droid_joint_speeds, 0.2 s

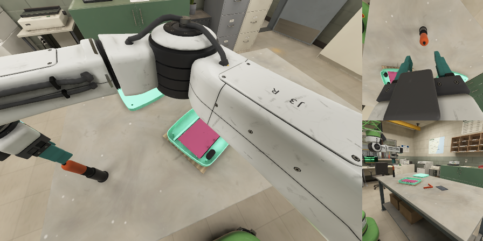R joints -10 89 -86 90 89 -94 -34, 729 447 1043, 0 0 -100, 71 70 0, 60. Torso joints 451. Base. Head -20 56. Camera 509 172 1360, 52 -19 -83, -34 -94 0

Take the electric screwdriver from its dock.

[0.00, 0.00, 0.00, 0.00, 0.00, 0.00, 0.00, 0.37, 0.000, -0.030, 0.083, 0.00, 0.00, 0.00]
